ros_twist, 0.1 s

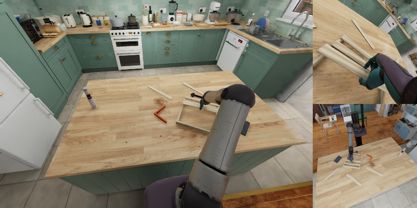R 655 -308 69, -1 0 -100, 88 -48 0, 16, tips 15 26 124, 16 69 125, 7 45 64, -10 42 57, -22 41 52. Base. Camera 23 141 791, 70 -9 -71, -13 -99 0

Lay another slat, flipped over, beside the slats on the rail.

twist: {linear: {x: -0.003, y: 0.001, z: 0.003}, angular: {x: 0.01, y: -0.06, z: 0.02}}
gripper: {position: 0.001}
thumb: {thumb_x: 0.000, thumb_y: 0.000, thumb_z: 0.000}
index: {index_x: 0.000, index_y: 0.000, index_z: 0.000}
middle: {middle_x: 0.000, middle_y: 0.000, middle_z: 0.000}
ring: {ring_x: 0.000, ring_y: 0.000, ring_z: 0.000}
little: {little_x: 0.000, little_y: 0.000, little_z: 0.000}
cmd_vel: {linear: {x: 0.000, y: 0.000}, angular: {z: 0.00}}
